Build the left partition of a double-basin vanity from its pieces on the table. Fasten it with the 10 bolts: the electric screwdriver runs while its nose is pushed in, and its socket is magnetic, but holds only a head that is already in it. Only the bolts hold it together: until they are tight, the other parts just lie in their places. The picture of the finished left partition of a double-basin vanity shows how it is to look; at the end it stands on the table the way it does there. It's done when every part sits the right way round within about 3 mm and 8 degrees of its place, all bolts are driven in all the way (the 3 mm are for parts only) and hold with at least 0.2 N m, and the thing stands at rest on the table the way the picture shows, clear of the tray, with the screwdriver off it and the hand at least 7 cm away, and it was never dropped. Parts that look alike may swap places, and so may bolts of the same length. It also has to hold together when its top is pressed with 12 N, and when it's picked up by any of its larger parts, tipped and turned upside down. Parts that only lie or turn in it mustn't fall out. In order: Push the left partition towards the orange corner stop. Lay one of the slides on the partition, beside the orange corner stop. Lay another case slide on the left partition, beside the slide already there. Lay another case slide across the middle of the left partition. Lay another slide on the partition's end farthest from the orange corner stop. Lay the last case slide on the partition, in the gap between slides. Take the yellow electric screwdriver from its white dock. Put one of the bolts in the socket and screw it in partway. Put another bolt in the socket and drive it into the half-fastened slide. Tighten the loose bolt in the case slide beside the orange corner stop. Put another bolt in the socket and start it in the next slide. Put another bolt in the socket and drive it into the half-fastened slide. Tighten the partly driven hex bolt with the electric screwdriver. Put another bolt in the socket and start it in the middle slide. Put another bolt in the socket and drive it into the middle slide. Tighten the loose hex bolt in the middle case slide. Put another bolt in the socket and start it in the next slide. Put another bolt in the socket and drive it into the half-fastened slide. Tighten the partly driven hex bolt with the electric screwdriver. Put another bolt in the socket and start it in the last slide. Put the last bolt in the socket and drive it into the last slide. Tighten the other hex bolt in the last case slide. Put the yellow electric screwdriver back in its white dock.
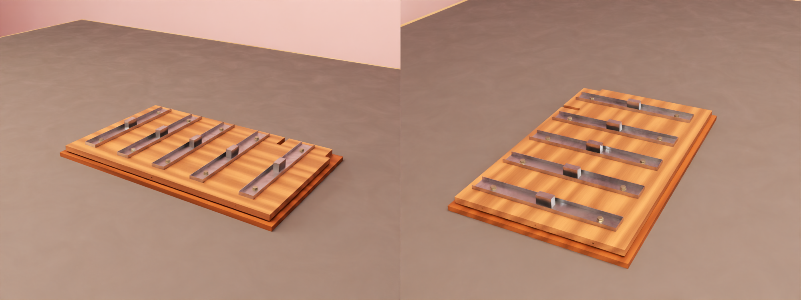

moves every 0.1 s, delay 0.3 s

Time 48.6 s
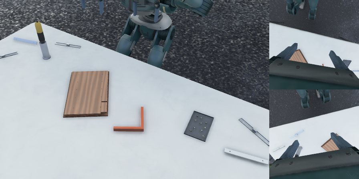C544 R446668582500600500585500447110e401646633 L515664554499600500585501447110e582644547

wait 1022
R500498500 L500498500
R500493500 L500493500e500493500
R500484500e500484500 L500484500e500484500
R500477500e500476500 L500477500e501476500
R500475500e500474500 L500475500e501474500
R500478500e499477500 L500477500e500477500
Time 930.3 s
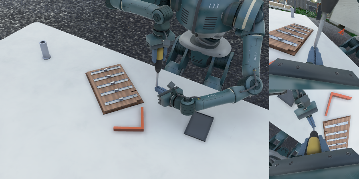C544 R528677482500600501405500468033e479631537 L528718481447527580583500555002e628696462

R500500500500503500500
hold
hold
hold
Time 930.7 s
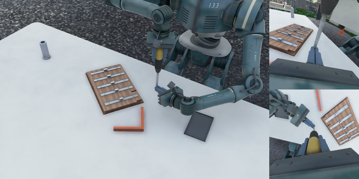C544 R528677482500600501400500504033e479629538 L528718481447527580584500555002e628695462

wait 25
L500500500500500500514
L500500500500500500510
hold
hold
R500498500 L501500499
R498496501 L503499496
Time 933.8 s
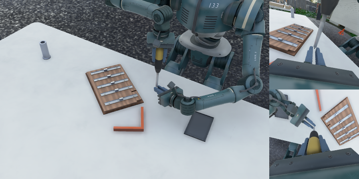C544 R528677482500600501400500504033e479629538 L528718481447527580583500555012e628695462

R493495504 L506496491499500499500
R483496509 L513491485498499496500
R472497515 L520485482497497492500
R464499520 L527479482496494486500
R459501523 L530473484494491481500
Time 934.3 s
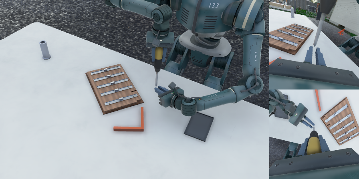C544 R527676483500600501400500504033e478629539 L530717479447527580584500555012e629695461

R455501524 L532470486493489479500
R452500525 L533469486493488479500
R452500525 L534470486493487479500
R454501525 L534471486493486480500
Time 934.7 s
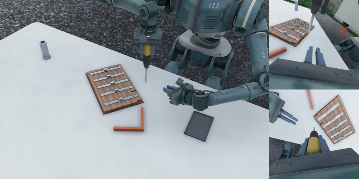C544 R513676490500600501400500504033e471631551 L540709472447542574577488562012e640686455

R455502526e492505539 L533471485492484481500
R455502526 L533471484492483482500
R455502525 L533470485492482484500e525466500
R455503525 L534469486492482485500
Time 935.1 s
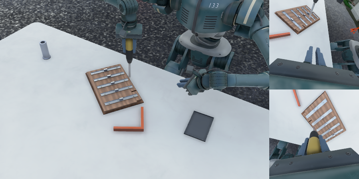C544 R493677500501600501400501504033e464635568 L554696466450564558558475577012e654671450

R455504525 L534469486491481486500
R454504524 L532468486491480487500
R454504524e501503525 L532468485490479488500
R457505524 L533469484490479489500
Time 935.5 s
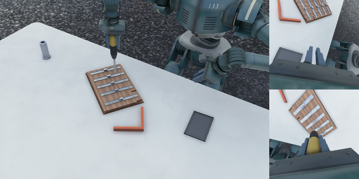C544 R474678511501600501400501504033e462638583 L568683460455581537530475592012e664657450

R465508519 L534471484490478491500
R474513513 L533475485490479492500
R486512506 L527485488491482494500
R495509501 L520497491493487496500
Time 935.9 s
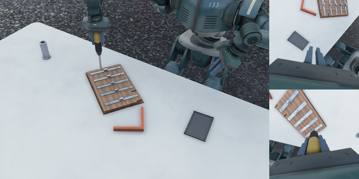C544 R455680521501600500400501504033e462640594 L582669454462592512497486599012e672646453

R500504499 L511507495496493498500
L505509498
L501507499
R501499500 L500502500
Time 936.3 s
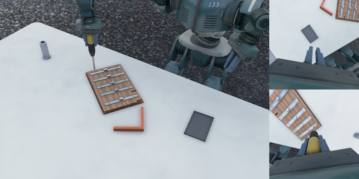C544 R448686524501600501400501504033e463642597 L594663449470595491471500596012e678643457

hold
hold
hold
hold
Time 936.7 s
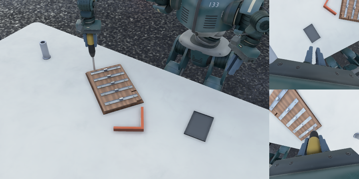C544 R448686524501600501400500504033e463642597 L595665448471595489469501595012e679643458

hold
hold
hold
hold
hold
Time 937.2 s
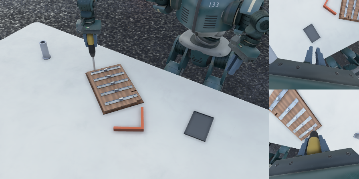C544 R448686524501600501400501504033e463642597 L595665448471595489469501595012e679643458

hold
hold
hold
hold
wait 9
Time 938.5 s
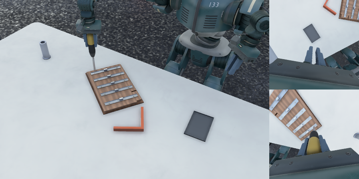C544 R448686524501600501400501504033e463642597 L595665448471595489469501595012e679643458

R500501500
R500503500
R500505500
R500505500
R500505500
R500504500
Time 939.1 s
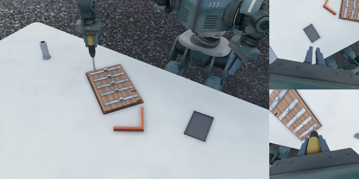C544 R448687524501600501400501504033e463642597 L595665448471595489469501595012e679643458

R500504500
R500503500
R500502499
R500503499
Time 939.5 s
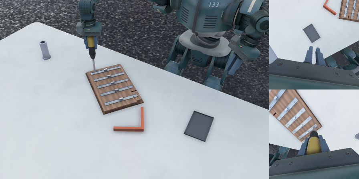C544 R448690524501600501400501504033e463643597 L595665448471595489469501595012e679643458

R500504499
hold
hold
hold
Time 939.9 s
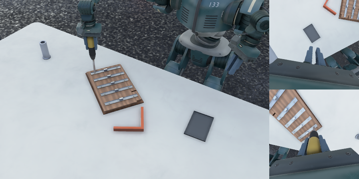C544 R448691524500600501400500504033e463643597 L595665448471595489469501595012e679643458

R500500500
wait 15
R500502500
R500503500
R500505500
R500506500
R500506500
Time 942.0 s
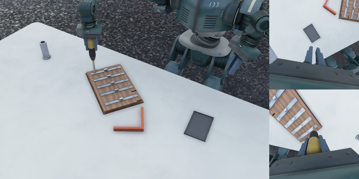C544 R448691524500600501400500504033e463643597 L595665448471595489469501595012e679643458

hold
R499505500
R499505500
R500506500
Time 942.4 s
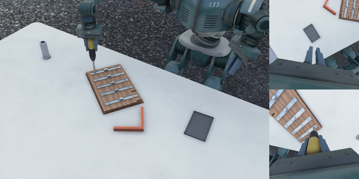C544 R448692524500600501400500504033e463643597 L595665448470595489469501595012e679643458

hold
hold
hold
hold
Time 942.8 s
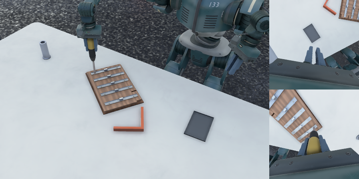C544 R448692524500600501400500504033e463643597 L595665448470595489469501595012e679643458

hold
hold
hold
hold
